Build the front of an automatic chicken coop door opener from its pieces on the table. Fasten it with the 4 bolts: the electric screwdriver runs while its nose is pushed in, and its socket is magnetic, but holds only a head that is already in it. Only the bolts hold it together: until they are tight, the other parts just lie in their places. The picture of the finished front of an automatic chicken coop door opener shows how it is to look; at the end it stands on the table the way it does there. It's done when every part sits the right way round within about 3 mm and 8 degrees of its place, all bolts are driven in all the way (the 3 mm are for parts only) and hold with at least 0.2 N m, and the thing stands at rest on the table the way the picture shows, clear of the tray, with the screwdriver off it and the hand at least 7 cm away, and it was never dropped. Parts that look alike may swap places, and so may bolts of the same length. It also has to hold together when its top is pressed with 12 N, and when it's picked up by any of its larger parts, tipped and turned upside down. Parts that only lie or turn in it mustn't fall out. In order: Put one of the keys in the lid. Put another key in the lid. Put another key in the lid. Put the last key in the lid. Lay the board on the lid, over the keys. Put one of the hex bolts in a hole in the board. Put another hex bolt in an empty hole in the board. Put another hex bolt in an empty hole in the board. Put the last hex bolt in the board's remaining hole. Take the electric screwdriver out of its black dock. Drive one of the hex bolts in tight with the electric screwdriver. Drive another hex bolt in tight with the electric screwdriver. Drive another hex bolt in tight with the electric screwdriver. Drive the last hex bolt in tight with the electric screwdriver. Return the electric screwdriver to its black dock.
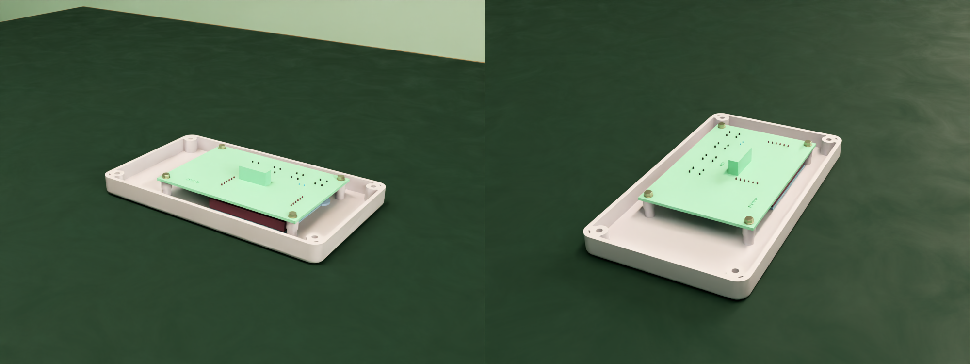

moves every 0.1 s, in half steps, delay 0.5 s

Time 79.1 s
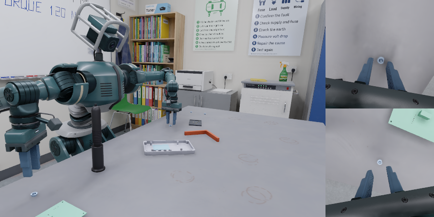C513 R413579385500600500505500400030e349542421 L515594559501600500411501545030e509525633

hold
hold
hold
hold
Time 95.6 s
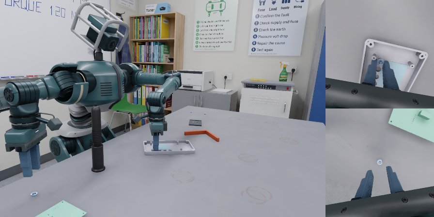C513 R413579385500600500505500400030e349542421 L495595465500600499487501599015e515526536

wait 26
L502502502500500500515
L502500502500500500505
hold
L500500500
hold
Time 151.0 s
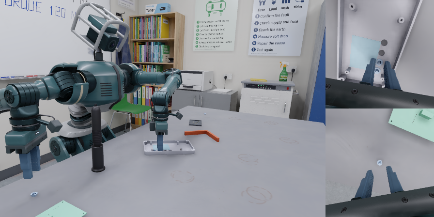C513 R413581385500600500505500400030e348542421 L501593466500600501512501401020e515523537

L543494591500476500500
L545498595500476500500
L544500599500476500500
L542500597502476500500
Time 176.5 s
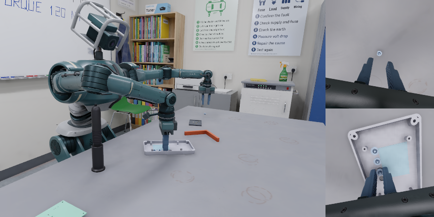C513 R506594467500600501488499599014e448517423 L581578640499600500600501504031e506523635

hold
R498502500
hold
hold
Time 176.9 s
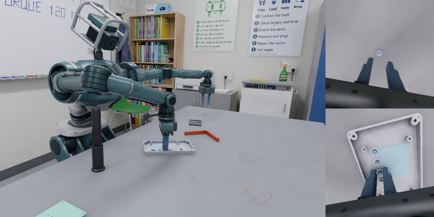C513 R506595467500600501488499599014e448518423 L581578640499600500600501504031e506523635

R500500498
hold
R500502500
hold
R502502502
hold
hold
R500502500
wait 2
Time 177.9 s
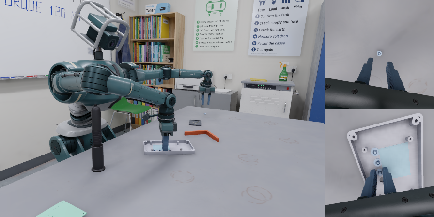C513 R506595466500600501488499599014e448518423 L581578640499600500600501503031e506523635

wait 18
R500502500500500500514
R500502498500500500505
hold
hold
hold
hold
hold
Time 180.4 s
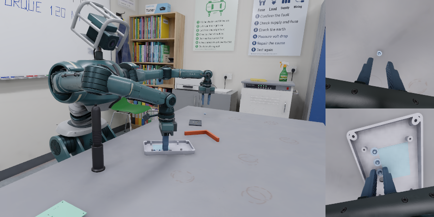C513 R506595467500600501488499599018e448518423 L581578640499600500600501504031e506523635

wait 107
R498500498
R498488500 L500512500
R500470500 L498530498
R498450498 L500546498
R493442489500500500509e484464494 L500554498
R483450470500514500500 L500546500
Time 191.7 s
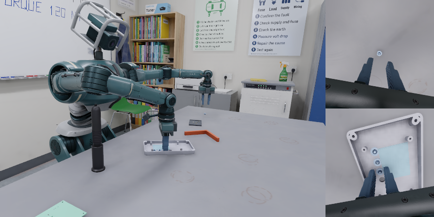C513 R506595467500600501488499599019e448518423 L581578640499600500600501504031e506523635

R467466444500532500500 L500534502
R455478425500544500500 L500518500
R450488416500550500500
R450492415500552502500
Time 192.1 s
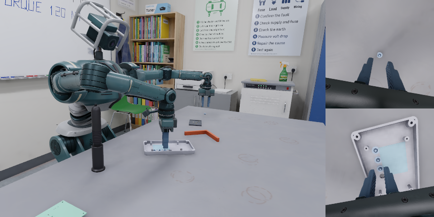C513 R505590466500600501488499599019e447515422 L581583640499600500600501503031e506524635

R449494412500552502500e423496466
R449494410500550500500
R449496412500550500500
R449496412500550502500 L500500500
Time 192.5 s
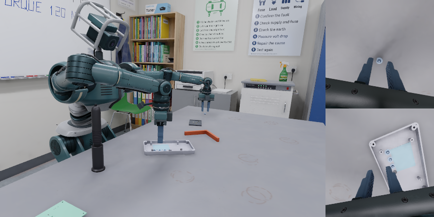C513 R499582456501600501507499600028e437510416 L581591640499600500600501504031e507526635

R447494410500552502500
R447492412500550500500e427506486
R447494412500550500500
R447496412500550500500
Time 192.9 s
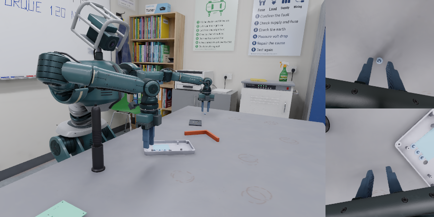C513 R488580437501600501544499590028e420510408 L581591640499600500600501503031e507526635

R449496412500550502500
R447494410498552502500
R445492408498552500500
R445492408500550500500
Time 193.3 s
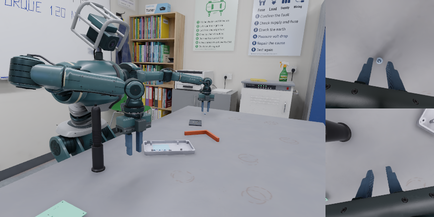C513 R477579419501600501574499567028e403512404 L581591640499600500600501504031e507526635

R445490410500550500500
R445492412500550502500
R447494412498550502500
R447496412498550500500e483500504
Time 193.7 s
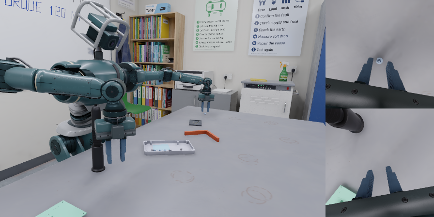C513 R466578400500600501594499535028e390516404 L581591640499600500600501504031e507526635

R447496412498548500500
R452494423500544500500
R460494436500538500500
R471496453500528500500
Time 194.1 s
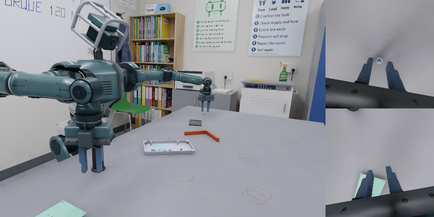C513 R454576380501600501600499499028e382519404 L581591640499600500600501503031e507526635

R481498468498518502500
R492498483498510502500
hold
R500500500
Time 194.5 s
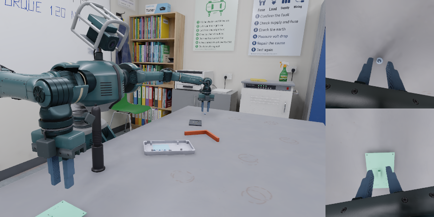C513 R443575362501600501593499464028e380519405 L581591640499600500600501503031e507526635

hold
hold
hold
hold
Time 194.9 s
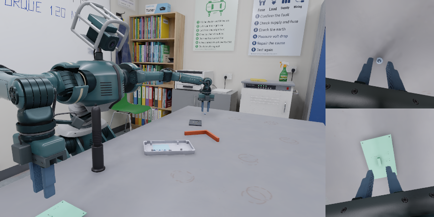C513 R438574355500600500587500450028e381519405 L581591640499600500600501504031e507526635

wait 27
L500502500
L500510498500498500500
L500516498500496500500
L500518498500496500500
L500514500
L500508500
L500506500
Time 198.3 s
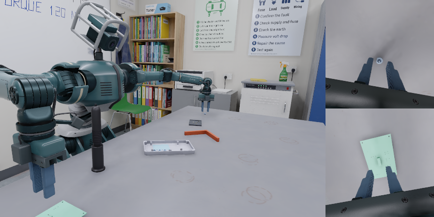C513 R438574355500600500587500450028e381519405 L581591640499600500600501504031e507526635

hold
hold
hold
hold
